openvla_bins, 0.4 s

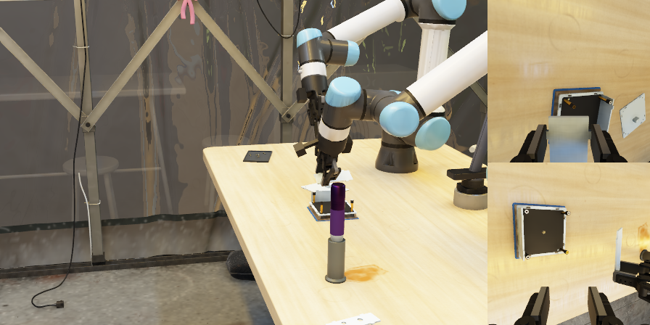R 218 -99 1888, 9 97 -22, 16 -23 -96, 35. L 210 27 1737, -9 70 71, -24 -71 67, 39. Camera 656, -1 -96 -27

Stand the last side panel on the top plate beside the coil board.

164 142 93 90 130 123 79 160 93 147 169 135 146 95
